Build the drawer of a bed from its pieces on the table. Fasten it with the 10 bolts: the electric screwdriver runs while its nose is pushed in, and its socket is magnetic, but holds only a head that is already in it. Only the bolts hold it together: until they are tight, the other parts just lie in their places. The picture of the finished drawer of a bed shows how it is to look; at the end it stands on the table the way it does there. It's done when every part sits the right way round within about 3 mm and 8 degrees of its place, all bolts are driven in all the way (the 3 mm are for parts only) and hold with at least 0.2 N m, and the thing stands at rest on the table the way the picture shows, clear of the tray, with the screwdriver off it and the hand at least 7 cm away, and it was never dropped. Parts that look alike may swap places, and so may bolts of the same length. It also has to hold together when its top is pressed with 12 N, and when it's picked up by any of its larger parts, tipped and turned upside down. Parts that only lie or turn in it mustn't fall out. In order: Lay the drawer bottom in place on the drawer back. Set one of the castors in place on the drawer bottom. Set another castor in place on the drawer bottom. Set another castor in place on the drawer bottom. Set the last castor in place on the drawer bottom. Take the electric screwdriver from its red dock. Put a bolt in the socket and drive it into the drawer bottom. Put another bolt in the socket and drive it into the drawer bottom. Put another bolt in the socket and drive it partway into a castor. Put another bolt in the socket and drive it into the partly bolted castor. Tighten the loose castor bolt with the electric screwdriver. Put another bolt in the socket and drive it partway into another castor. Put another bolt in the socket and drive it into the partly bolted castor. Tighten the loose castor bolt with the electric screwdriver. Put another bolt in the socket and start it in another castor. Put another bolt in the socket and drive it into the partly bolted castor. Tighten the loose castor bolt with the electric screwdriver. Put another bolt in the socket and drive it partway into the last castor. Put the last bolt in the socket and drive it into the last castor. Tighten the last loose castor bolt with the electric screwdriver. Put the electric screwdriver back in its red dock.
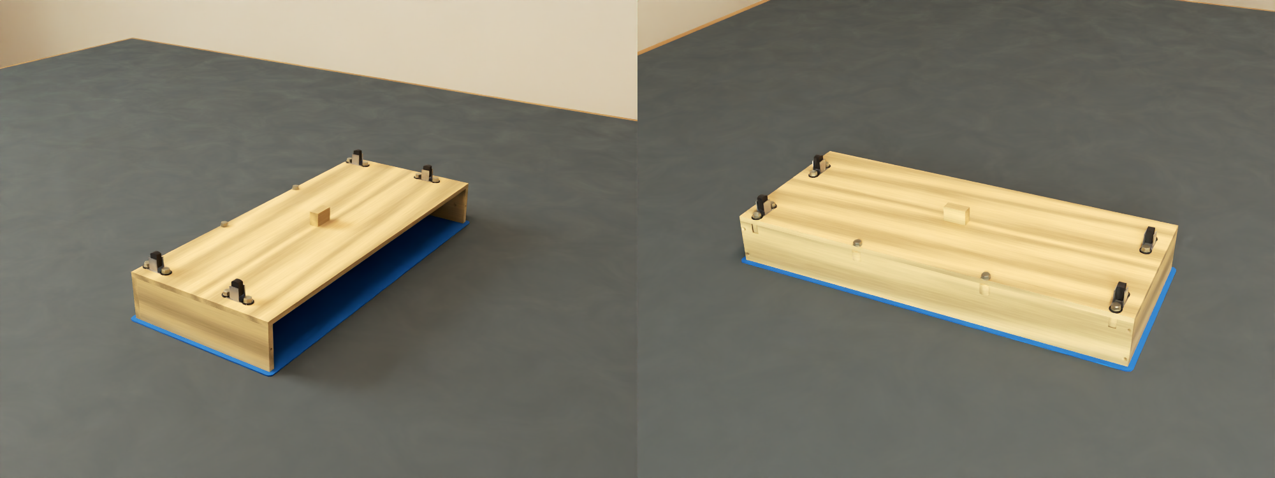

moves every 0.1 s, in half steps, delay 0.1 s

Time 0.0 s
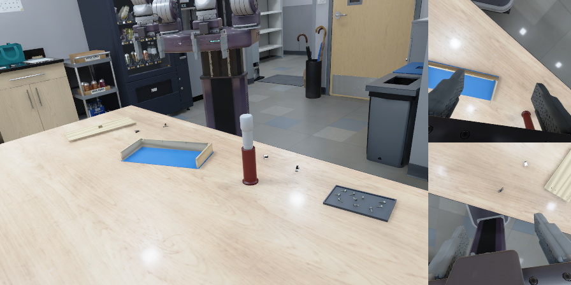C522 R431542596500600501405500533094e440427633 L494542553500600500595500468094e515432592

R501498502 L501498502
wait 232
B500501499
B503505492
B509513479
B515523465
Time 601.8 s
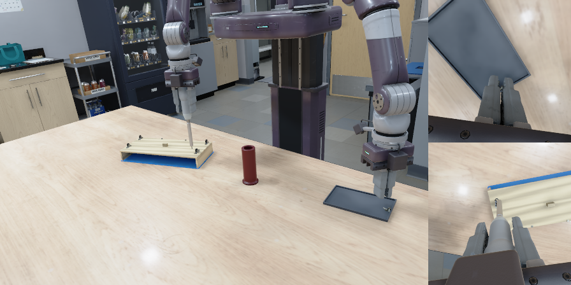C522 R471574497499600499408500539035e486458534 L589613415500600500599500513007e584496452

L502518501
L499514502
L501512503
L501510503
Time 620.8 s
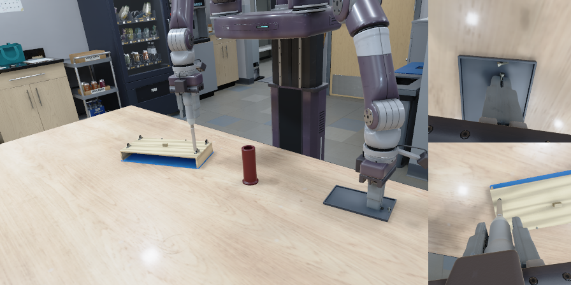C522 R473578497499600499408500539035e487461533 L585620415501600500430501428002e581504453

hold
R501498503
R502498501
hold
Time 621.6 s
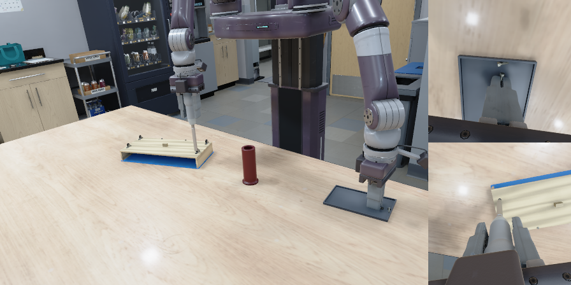C522 R474578497499600499408500539035e487462532 L585620415501600501430501428002e581504453

hold
R502498501
hold
R501498503
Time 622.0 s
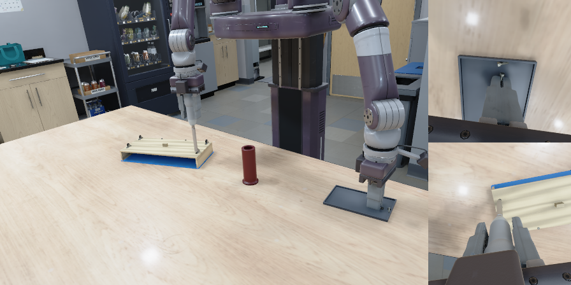C522 R474579497499600499408500539035e487462532 L585620415501600501430501428002e581504453

hold
R500498504
hold
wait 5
R501494503
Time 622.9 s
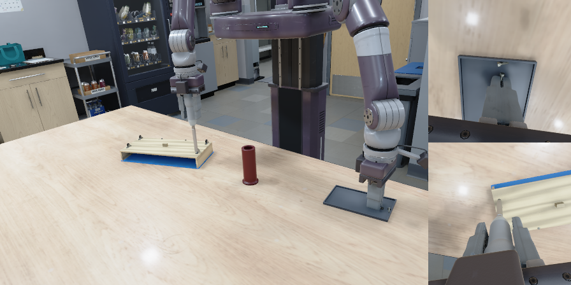C522 R474579497499600499408500539035e487462532 L585620415501600501430501428002e581504453

R499488502
R501482503
R503478504
R501480503
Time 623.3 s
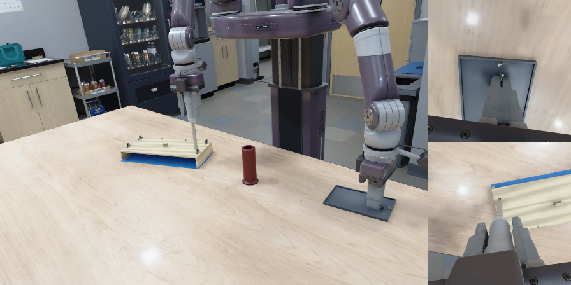C522 R474577497499600499408500539035e488461533 L585620415501600501430501428002e581504453

R499486502
R499492502
hold
hold
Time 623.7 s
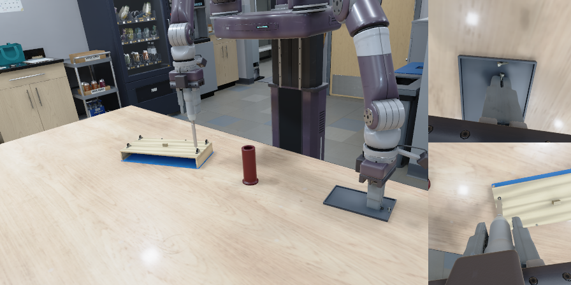C522 R474575497499600499408500539035e488459533 L585620415501600501430501428002e581504453

hold
hold
hold
hold
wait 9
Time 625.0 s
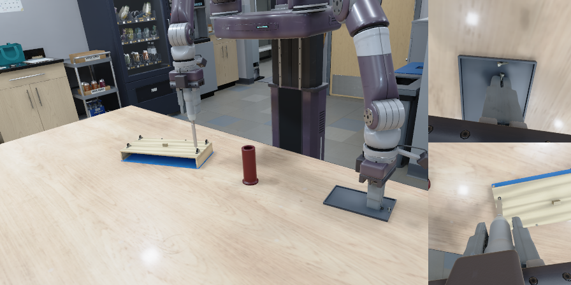C522 R474575497499600499408500539035e488458533 L585620415501600501430501428002e581504453

hold
hold
hold
hold
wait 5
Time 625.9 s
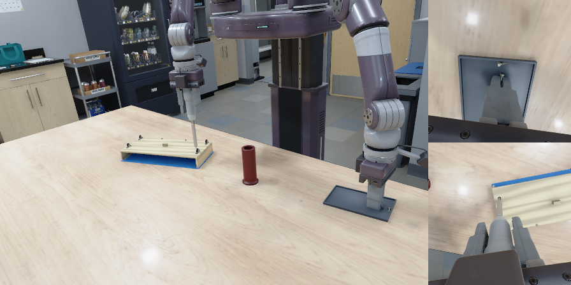C522 R474575497499600499408500539035e488458533 L585620415501600501430501428002e581504453

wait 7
R498494504 L499492502
R494494504 L498486504
R489494504 L496472505
R489492506 L492458507
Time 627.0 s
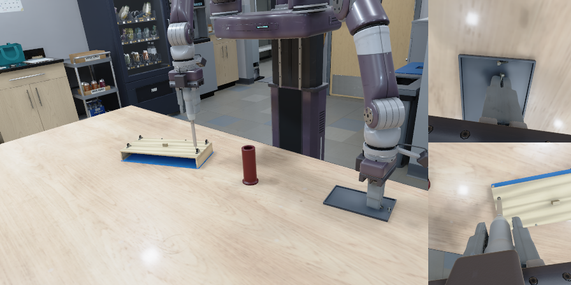C522 R474574497499600499408500539035e488458534 L584619415501600501430501428002e581503453

R489492506499500502500 L489444515500498500500
R491494505 L484432521502496501500
L477434529506488501500
R498496504 L471446537508478502500e481442493
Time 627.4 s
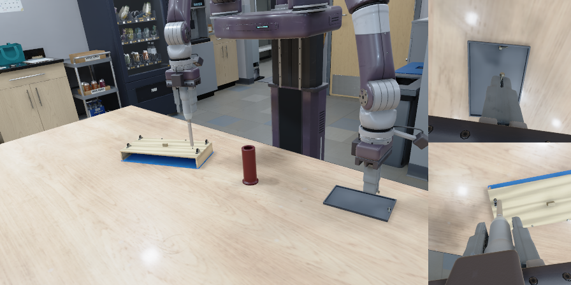C522 R471574497499600499408499539035e486458534 L582608418501600500431500427002e580489452

R499496502 L461464546513464501500
L453482553518452500500
L447496561522444499500
L443498564522440499500
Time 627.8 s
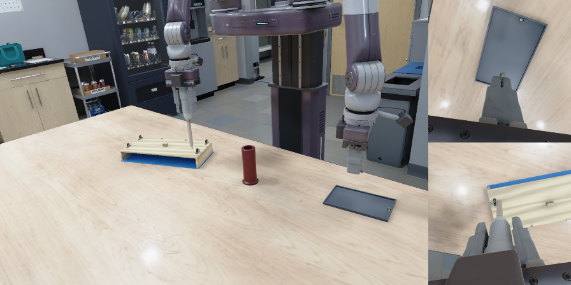C522 R471574497498600499408499539035e486458533 L574600427500600509452508413002e574479451

L443498566523436498500
L443498566523436498500
L444498562523438498500
L447498561524440496500
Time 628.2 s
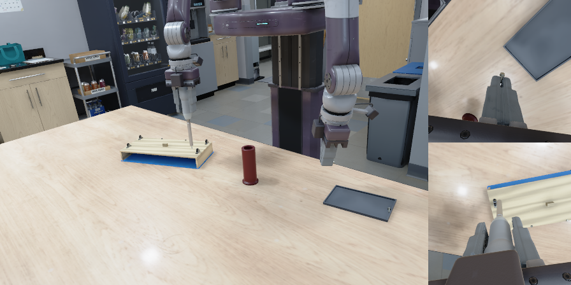C522 R471573497498600498408499539035e486457533 L561600440494597524497524403002e567479452

L447498561525440494500
L446498563525438494500
L445496565526436492500
L445494565526438492500
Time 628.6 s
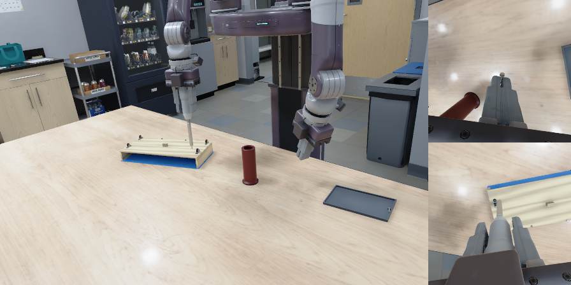C522 R471574497498600499408499539035e486457533 L549600454485592536542539418002e562480453

L443496564526440492500
L444498558526442492500
L442498561528442491500
L439496564529440489500
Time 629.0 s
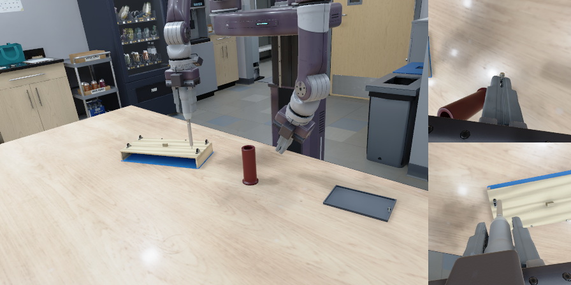C522 R471573497498600498408499539035e486457533 L537600467474586544575547453002e556482455

L437494563530440488500
L440494562530440488500
L441494561528442487500
L442496561528444487500
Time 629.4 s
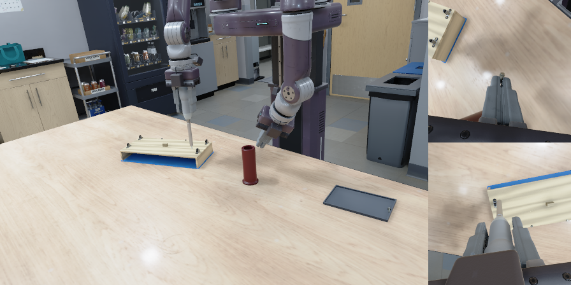C522 R471574497498600499408499539035e486457533 L524599480461579548590543501002e549485458

L438496566531444486500e451516524
L433494568533442487500
L426494573533442487500
L421496578532444488500
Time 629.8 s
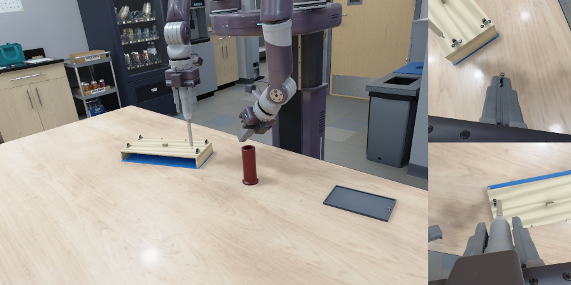C522 R471574497498600498408499539035e486457533 L510599494451573547584526547002e537487464

L429496571528452491500
L442496559525460494500
L456494541520470496500
L472496527512480497500
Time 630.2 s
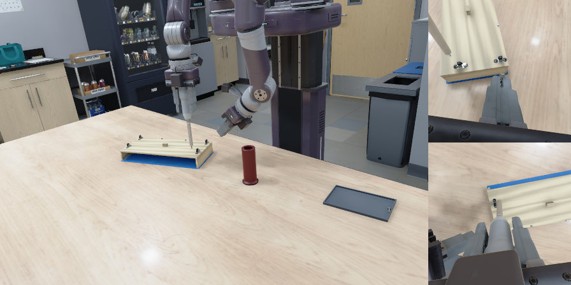C522 R471573497498600498408499539035e486457533 L495598509441568543563506578002e523490477

L487498514507490499500
L495498506502496501500
L499498502
L502498501
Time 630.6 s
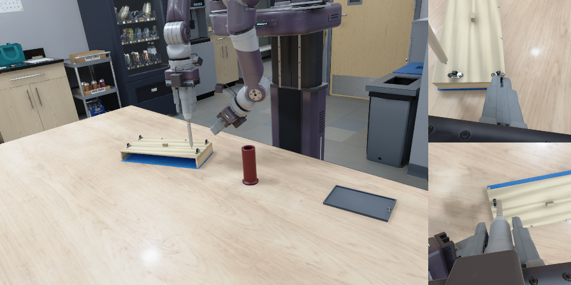C522 R471573497498600498408499539035e486457533 L490598512438567541555500584002e519491482

hold
hold
hold
hold
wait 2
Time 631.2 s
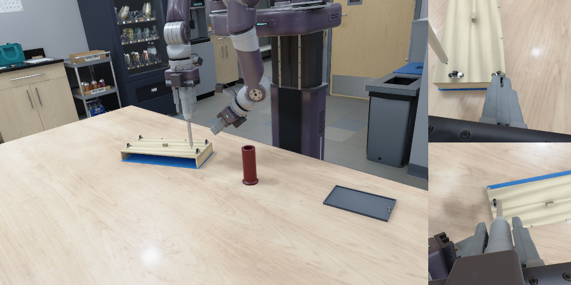C522 R471574497498600498408499539035e486457533 L490598512438567541555500584002e519491482

hold
hold
hold
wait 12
L501498503503496499500
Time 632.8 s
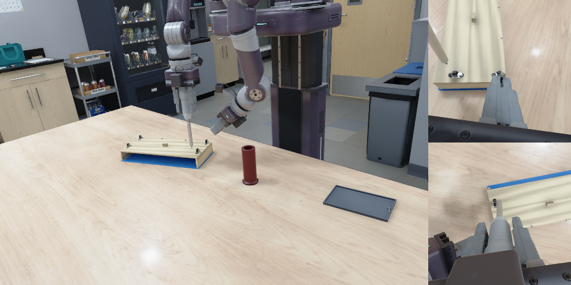C522 R471573497498600498408499539035e486457533 L490598512438567541555500584002e519491482

L500498500509490495500
L501500498515482492500
L502500496522474486500
L501500494529466480500
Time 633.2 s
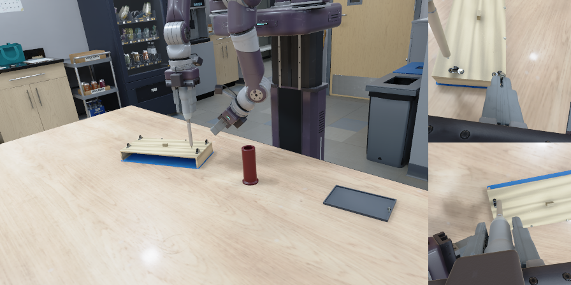C522 R471573497498600498408499539035e486457533 L490598511437566540546490588002e520491482

L500500491535458477500
L501500489537454478500
L500500491536456479500
L499500493537456478500
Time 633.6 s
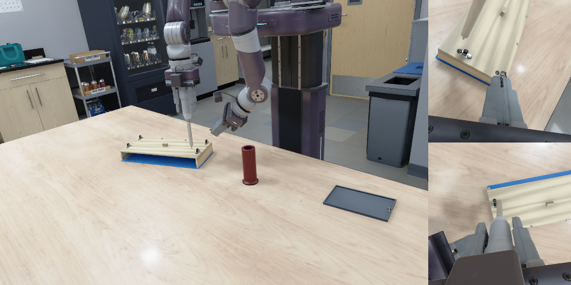C522 R471573497498600498408499539035e486457533 L490598509435566538512460591002e520492480

L500498491540454477500e507500499
L500498491539454478500
L500500491539454478500
R504496502 L500500491539454478500
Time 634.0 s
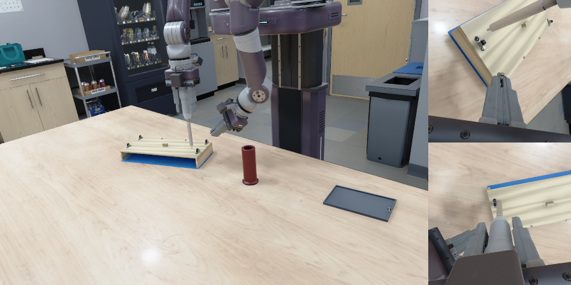C522 R471574497498600498408499539035e486457533 L490599507434567535474436573002e521492479

R505496503 L497500492538456480500e506500501
R510500502 L491502496534460483500
R513504500 L485504504529468485500
R515506501 L474508512520478490500
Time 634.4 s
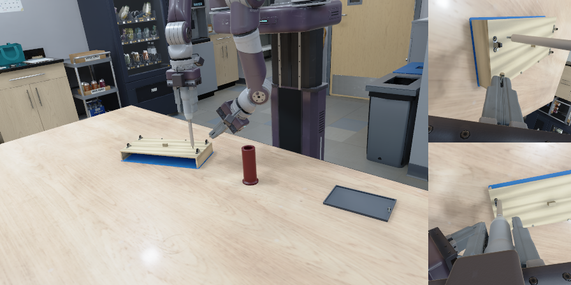C522 R472574497498600498408499539035e487457533 L489599505433567533446426540002e521492480

R513506501 L463514518510488493500
R508506502 L462518520504494497500
R504502502 L472520518
R501498503 L484518510
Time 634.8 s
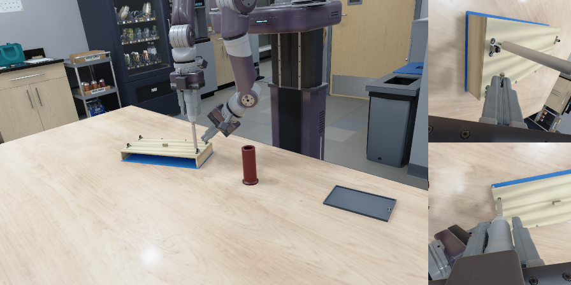C522 R474576497498600499408499539035e488459532 L481603509433567532440426529002e516495486

R501498503 L495514506
L498508504
hold
L502498501
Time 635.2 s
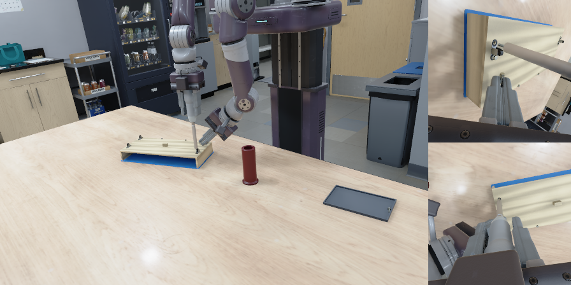C522 R474576497498600498408499539035e488459532 L479606510433567532440426530002e515498488

hold
hold
hold
hold
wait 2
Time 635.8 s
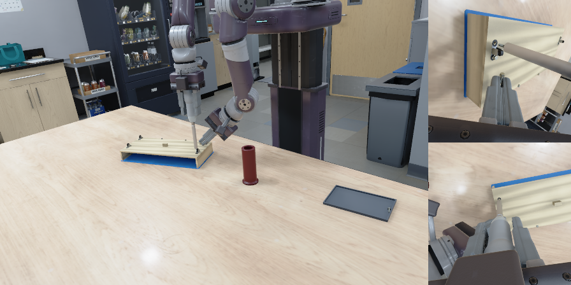C522 R474576497498600498408499539035e488459532 L479606509433567532440426530002e515498488

hold
R501498503
R501500503
R503502504
R504504502
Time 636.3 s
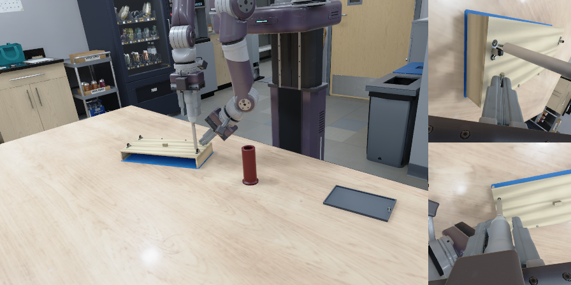C522 R474577497498600498408499539035e488459532 L479606509433567532440426530002e515498488

R502504501
R500502500
R498502499
hold
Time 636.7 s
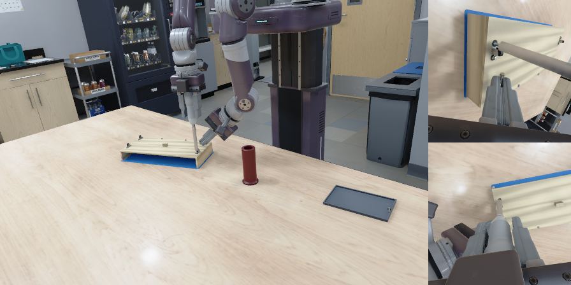C522 R475578497498600499408499539035e488460531 L479606509433567532440426530002e515498488

R499500502
R501500503
R501500503
R501500503
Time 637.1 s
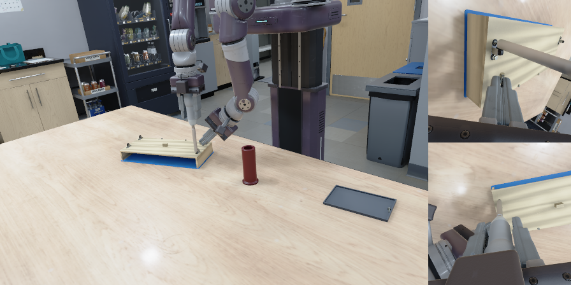C522 R474579496498600498408499539035e488461531 L479606509433567532440426530002e515498488

R501500503
R501500503
hold
R501498503
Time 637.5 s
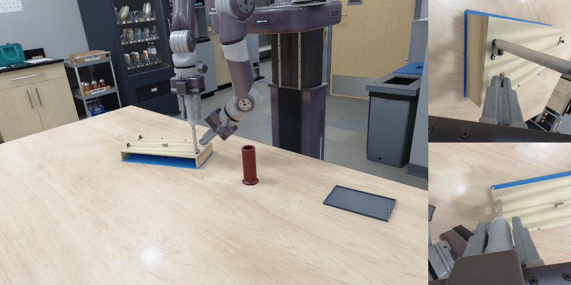C522 R474580497499600499408499539035e488462531 L479606509433567532440426530002e515498488

R501498503
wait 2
R501500503
hold
R501496503
hold
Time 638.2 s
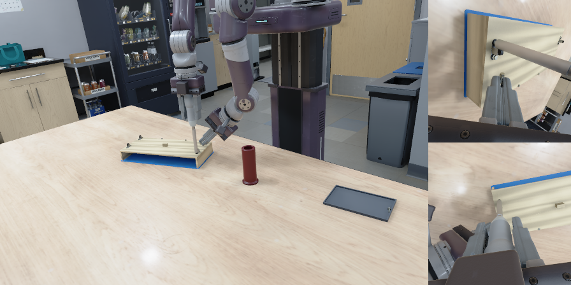C522 R474580497499600498408499539035e488462531 L479606510433567532440426530002e515498488

hold
hold
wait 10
R501500503
R501506503
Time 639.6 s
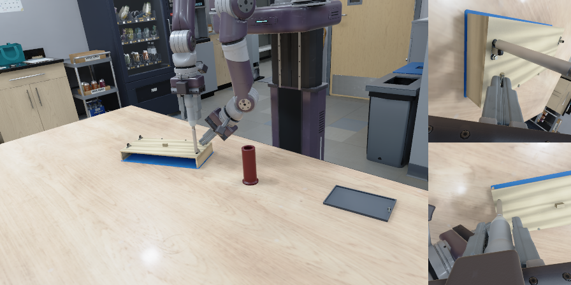C522 R474580497498600498408499539035e488462531 L479606509433567532440426530002e515498488

R503512504
hold
hold
hold
